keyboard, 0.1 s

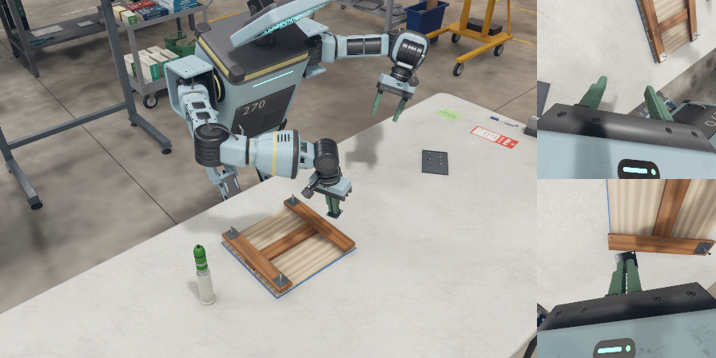R 151 957 1117, 15 98 11, -80 6 60, 4. L 344 823 1419, -34 90 -28, -94 -34 6, 66. Base. Camera 1122, -3 60 80, 100 4 0

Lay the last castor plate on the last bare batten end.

R> d1 f17 s8 k1 e4 j2 x4 L> d16 f3 w11 i4 q6 l2
